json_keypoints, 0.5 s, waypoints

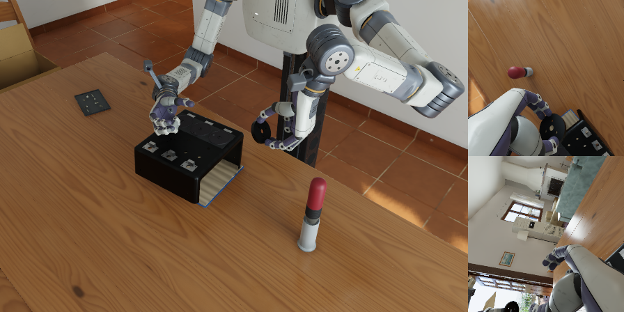R 560 51 1018, 0 94 34, 97 9 -24, 67, tips 15 6 124, 24 87 125, 6 88 125, -10 40 66, -22 39 59. L 524 302 1082, 18 -79 -59, -2 -60 80, 37, tips 15 -23 124, 24 -73 125, 6 -76 125, -10 -43 56, -22 -42 51. Base. Camera 1076 710 1611, -55 -50 -66, -67 74 0
{"right": {"points": [560.0, -62.0, 977.4, 517.9, 46.9, 1029.0, 601.8, 54.7, 1007.8], "thumb": [14.9, 6.0, 124.3], "index": [23.8, 87.4, 125.5], "middle": [5.9, 88.4, 125.1], "ring": [-9.7, 39.9, 65.9], "little": [-21.5, 39.0, 59.3]}, "left": {"points": [502.7, 396.4, 1152.7, 523.8, 284.7, 1104.7, 524.7, 319.1, 1059.2], "thumb": [15.3, -22.5, 123.7], "index": [23.7, -73.0, 124.8], "middle": [6.4, -76.0, 125.0], "ring": [-10.4, -43.2, 56.0], "little": [-21.7, -41.8, 50.8]}, "base": [0.0, 0.0, 0.000]}

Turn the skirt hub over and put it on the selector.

{"right": {"points": [559.7, -62.3, 977.5, 517.5, 46.5, 1029.0, 601.5, 54.4, 1007.9], "thumb": [15.0, 6.1, 124.3], "index": [23.8, 87.9, 125.4], "middle": [6.0, 88.9, 125.0], "ring": [-9.7, 39.8, 65.9], "little": [-21.4, 39.0, 59.4]}, "left": {"points": [536.4, 288.6, 1110.2, 552.0, 171.9, 1078.8, 545.0, 188.7, 1040.9], "thumb": [15.2, -28.7, 122.8], "index": [23.6, -71.8, 124.6], "middle": [6.3, -71.6, 124.0], "ring": [-10.7, -42.6, 55.7], "little": [-20.9, -41.0, 51.3]}}
